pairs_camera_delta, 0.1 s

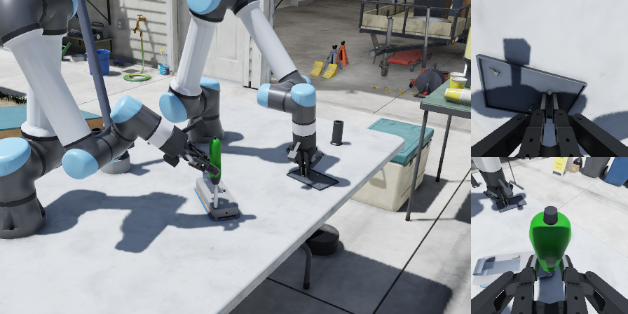R -67 25 1439, 77 52 37, 18 38 -91, 31. L 231 39 1759, 9 83 55, -85 -23 48, 8. Camera 758, 2 -92 -40

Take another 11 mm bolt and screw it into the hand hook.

R: position x=+0 y=+0 z=+0 rotation rx=+0.0 ry=-0.1 rz=+0.2 grip=-10 | L: position x=+0 y=+0 z=+0 grip=+1
